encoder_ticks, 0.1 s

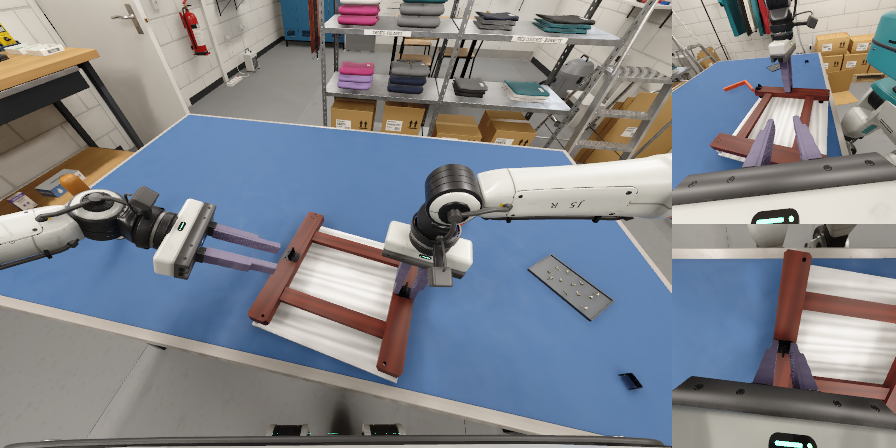R joints 93 41 -106 118 -94 76 -82, 377 -147 73, 0 1 -100, 35 94 1, 22. L joints 78 70 -98 109 -33 45 93, 401 120 156, 1 -89 -46, -100 -1 1, 34. Torso joints 331. Base. Camera 148 0 537, 66 0 -75, -1 -100 0
3109,2511,839,3395,975,2916,1116,22,2933,2841,931,3293,1677,2565,3104,34,331,0,0,2048

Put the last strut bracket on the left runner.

3111,2512,840,3395,976,2917,1116,22,2933,2841,931,3293,1677,2565,3105,34,331,0,0,2048
